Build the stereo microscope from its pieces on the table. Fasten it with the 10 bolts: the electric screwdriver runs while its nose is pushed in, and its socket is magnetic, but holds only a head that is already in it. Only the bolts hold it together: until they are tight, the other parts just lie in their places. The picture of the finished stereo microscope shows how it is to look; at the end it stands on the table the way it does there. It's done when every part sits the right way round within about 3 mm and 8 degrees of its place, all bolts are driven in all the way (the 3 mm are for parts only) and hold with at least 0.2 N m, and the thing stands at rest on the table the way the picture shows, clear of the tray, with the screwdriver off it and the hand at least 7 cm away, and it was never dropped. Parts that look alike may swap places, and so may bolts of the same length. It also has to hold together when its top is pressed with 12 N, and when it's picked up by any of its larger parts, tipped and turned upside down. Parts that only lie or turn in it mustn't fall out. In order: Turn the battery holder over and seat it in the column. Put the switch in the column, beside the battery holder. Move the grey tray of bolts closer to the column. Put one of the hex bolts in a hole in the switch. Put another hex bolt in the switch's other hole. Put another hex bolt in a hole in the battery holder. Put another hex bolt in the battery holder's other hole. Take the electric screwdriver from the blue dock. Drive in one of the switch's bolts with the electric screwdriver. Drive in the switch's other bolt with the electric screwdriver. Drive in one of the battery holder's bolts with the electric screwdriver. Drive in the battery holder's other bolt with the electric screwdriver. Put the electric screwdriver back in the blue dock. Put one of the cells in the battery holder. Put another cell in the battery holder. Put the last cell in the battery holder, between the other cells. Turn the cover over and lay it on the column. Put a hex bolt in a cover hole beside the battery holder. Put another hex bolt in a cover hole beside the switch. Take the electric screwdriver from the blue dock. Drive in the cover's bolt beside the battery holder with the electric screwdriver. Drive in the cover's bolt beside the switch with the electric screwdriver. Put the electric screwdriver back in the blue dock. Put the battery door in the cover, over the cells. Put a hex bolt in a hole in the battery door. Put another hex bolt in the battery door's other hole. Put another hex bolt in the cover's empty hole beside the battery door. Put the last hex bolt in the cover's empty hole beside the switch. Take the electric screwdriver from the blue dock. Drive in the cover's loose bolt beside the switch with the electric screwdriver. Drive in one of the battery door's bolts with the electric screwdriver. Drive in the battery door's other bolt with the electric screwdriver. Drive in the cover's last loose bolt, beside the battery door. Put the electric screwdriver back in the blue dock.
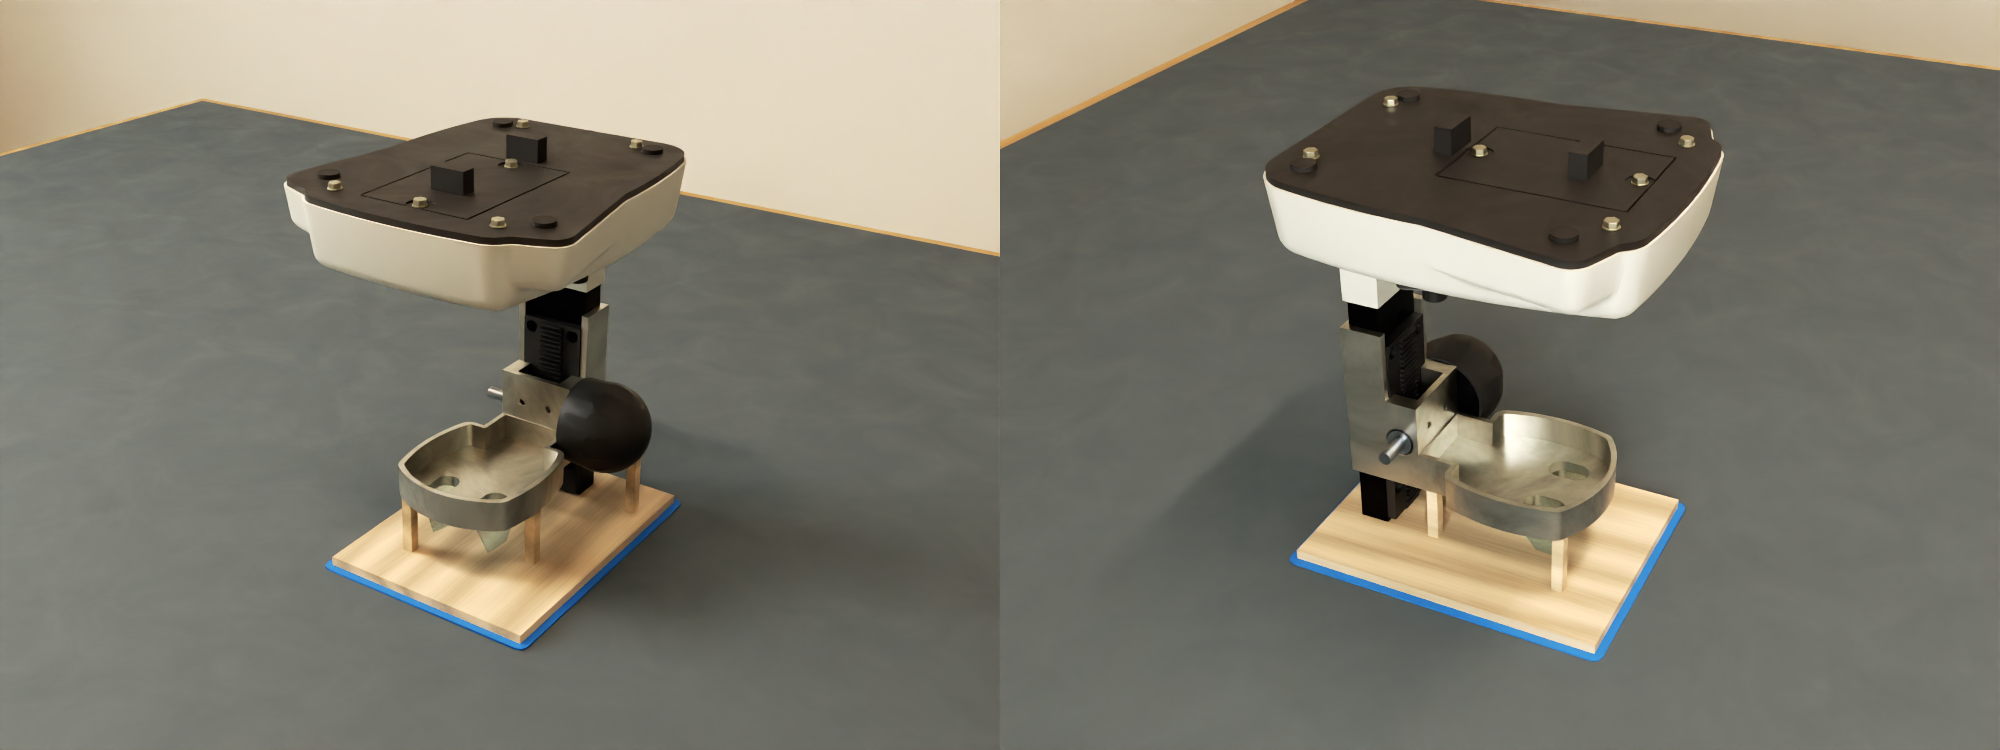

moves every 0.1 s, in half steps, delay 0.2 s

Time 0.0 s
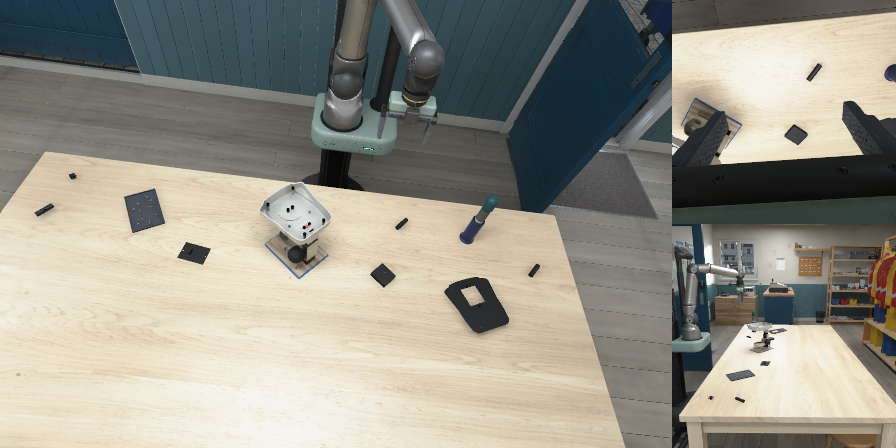C555 R560675444499600502600501494110e531608528

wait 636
R500498500
R500490500
R500484500
R500490493500502500500
R500504481500506500461
R499532463500512500500
R499560447500518500500
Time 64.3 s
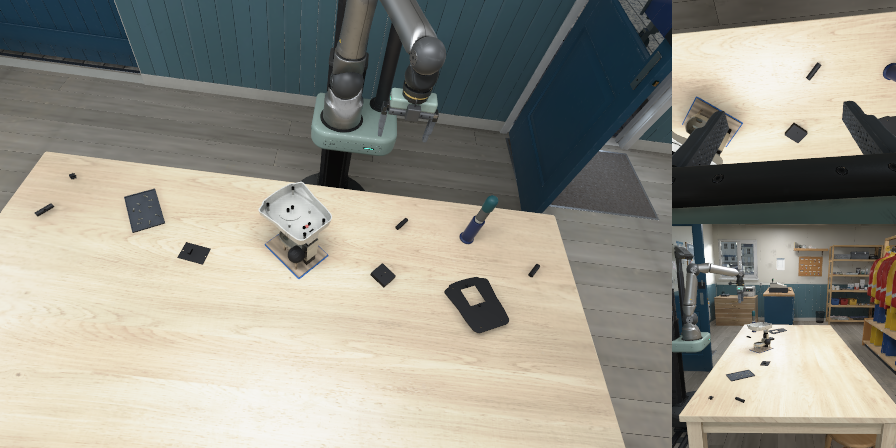C555 R560673443499600502600501493110e531608528

R500576437500522500500
R499582436500522500500
R499582436500522500500
R498584434498522501500
R499584436497522499500
